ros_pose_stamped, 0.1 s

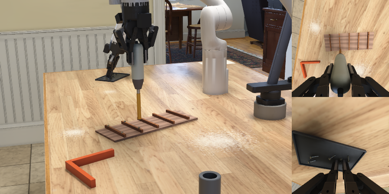R 415 -693 32, 31 -13 -94, 39 92 0, 10. L 436 38 233, 0 0 -100, -94 -34 0, 36. Camera 678 1230 450, -21 -94 -27, -97 22 -3
right_pose: {position: {x: 0.4153, y: -0.6934, z: 0.0316}, orientation: {x: 0.195, y: 0.966, z: -0.032, w: 0.169}}
right_gripper: {position: 0.0100}
left_pose: {position: {x: 0.4355, y: 0.0378, z: 0.2332}, orientation: {x: 0.820, y: -0.573, z: 0.000, w: 0.003}}
left_gripper: {position: 0.0356}

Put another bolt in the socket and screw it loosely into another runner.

right_pose: {position: {x: 0.4154, y: -0.6936, z: 0.0291}, orientation: {x: 0.195, y: 0.966, z: -0.032, w: 0.169}}
left_pose: {position: {x: 0.4356, y: 0.0376, z: 0.2344}, orientation: {x: 0.820, y: -0.573, z: 0.000, w: 0.003}}
left_gripper: {position: 0.0258}
